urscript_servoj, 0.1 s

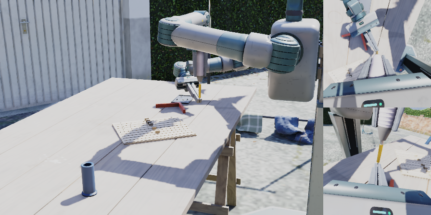R joints 57 46 -67 87 133 -92 86, 482 -171 66, -59 69 -41, 76 65 0, 2. L joints 98 -3 -85 96 -82 93 33, 473 -159 199, 0 -1 -100, -92 -40 0, 35. Torso joints 616. Base. Camera -41 1696 618, 34 -89 -29, -94 -35 -2
servoj([0.9916, 0.8017, -1.1727, 1.5169, 2.3249, -1.6001, 1.4930]) # right
rq_move(251) # right
servoj([1.7173, -0.0591, -1.4917, 1.6674, -1.4233, 1.6196, 0.5775]) # left
rq_move(185) # left
set_torso([0.616])
set_base([0.000, 0.000, 0.0000])

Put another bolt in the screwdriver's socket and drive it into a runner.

servoj([0.9921, 0.8024, -1.1706, 1.5193, 2.3311, -1.6008, 1.4950]) # right
rq_move(255) # right
servoj([1.7152, -0.0619, -1.4952, 1.6636, -1.4245, 1.6202, 0.5756]) # left
rq_move(255) # left
set_base([0.000, 0.000, 0.0002])
